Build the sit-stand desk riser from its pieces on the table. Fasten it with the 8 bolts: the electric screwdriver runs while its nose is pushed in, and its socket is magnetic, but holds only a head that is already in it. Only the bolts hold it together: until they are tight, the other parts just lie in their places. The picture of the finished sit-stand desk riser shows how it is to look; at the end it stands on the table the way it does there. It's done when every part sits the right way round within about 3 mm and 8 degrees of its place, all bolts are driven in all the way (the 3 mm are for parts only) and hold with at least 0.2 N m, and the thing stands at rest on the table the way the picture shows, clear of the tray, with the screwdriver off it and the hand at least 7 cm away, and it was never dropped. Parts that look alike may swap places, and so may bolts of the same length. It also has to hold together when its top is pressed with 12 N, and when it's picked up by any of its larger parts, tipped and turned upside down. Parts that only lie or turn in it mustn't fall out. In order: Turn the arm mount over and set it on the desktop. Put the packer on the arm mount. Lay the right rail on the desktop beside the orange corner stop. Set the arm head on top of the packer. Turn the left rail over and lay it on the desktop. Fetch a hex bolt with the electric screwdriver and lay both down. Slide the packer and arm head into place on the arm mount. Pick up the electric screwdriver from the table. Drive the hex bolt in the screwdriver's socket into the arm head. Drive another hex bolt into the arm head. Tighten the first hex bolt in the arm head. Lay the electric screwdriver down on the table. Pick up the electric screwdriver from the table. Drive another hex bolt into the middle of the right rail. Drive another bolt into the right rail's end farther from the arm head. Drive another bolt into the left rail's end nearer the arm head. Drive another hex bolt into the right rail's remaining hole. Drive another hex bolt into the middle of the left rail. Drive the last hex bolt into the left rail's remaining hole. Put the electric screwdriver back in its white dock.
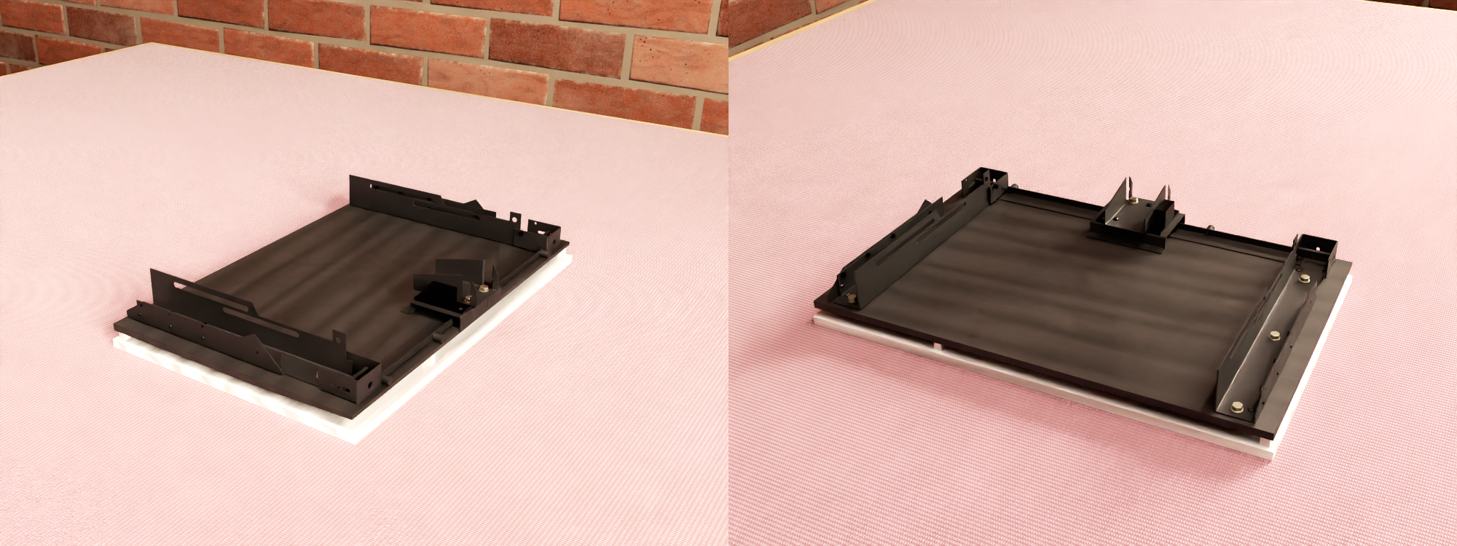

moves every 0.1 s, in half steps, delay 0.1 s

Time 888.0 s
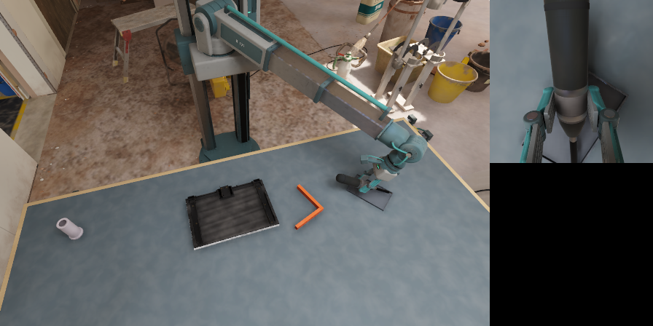C552 R604714385463593504507498600034e610657402

hold
R502498500
R502498500
hold
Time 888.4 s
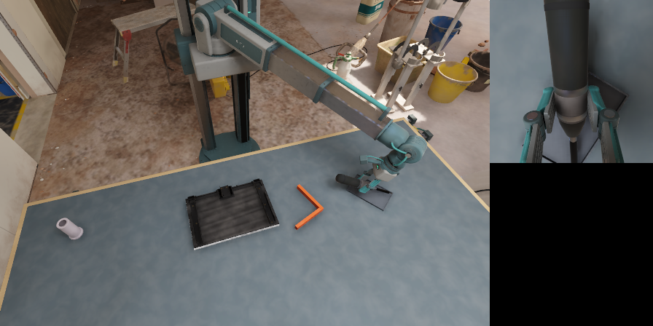C552 R604714385463593504507498600034e610657402

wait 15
R502500502
R503502510498510498500
R507506519497518496500
R509508533497532494500
R512508541499540492500
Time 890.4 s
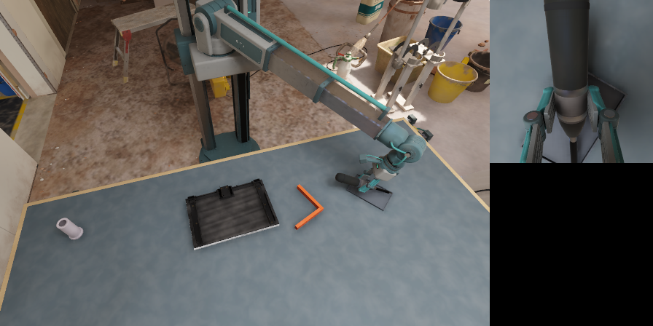C552 R604715387464593505511499599034e610657403

R513508547499546490500
R512508543505546489500
R510506529524540485500
R506504513543530478500
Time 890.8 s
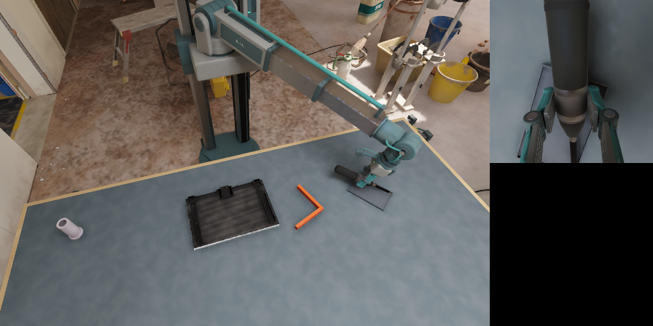C552 R605716394471595512532498595034e607657406

R502502502559524474500
R502498498559520474500
hold
R504498499516506496500
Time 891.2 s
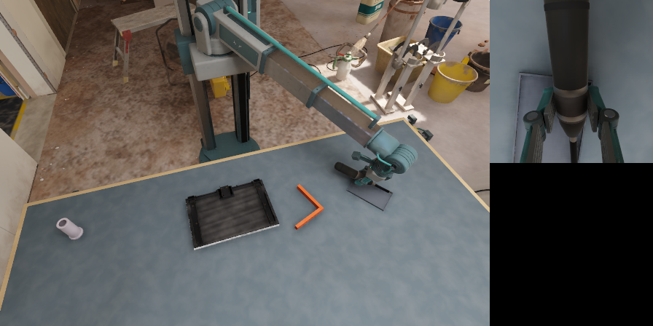C552 R605717397486591539544471585034e600660393

R506498503483496508500
R506498503460488520500
R506498503443482526500
R506500503437480529500
